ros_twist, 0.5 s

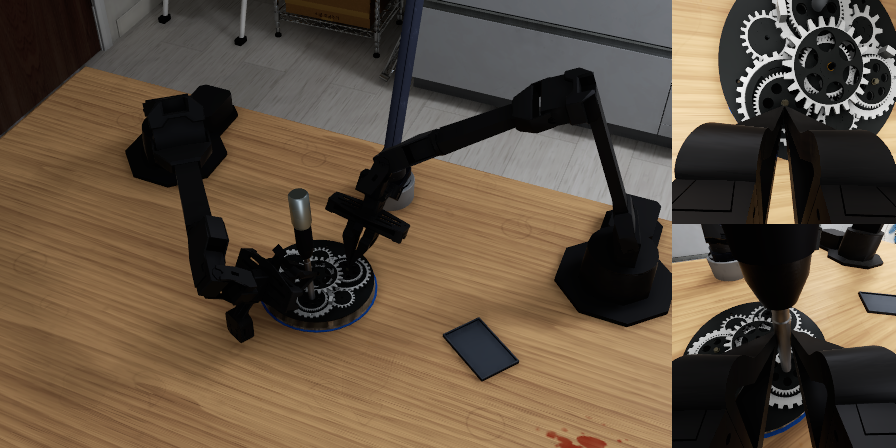R 344 -13 87, -77 44 -47, 46 88 9, 11. L 241 23 44, 37 -16 -92, -4 -99 16, 0. Camera 1323 502 1231, -66 -31 -68, -41 91 -1

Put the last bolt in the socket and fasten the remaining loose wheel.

right_twist: {linear: {x: 0.000, y: 0.000, z: 0.000}, angular: {x: 0.00, y: 0.00, z: 0.00}}
right_gripper: {position: 0.001}
left_twist: {linear: {x: 0.000, y: 0.000, z: 0.000}, angular: {x: 0.00, y: 0.00, z: 0.00}}
left_gripper: {position: 0.000}
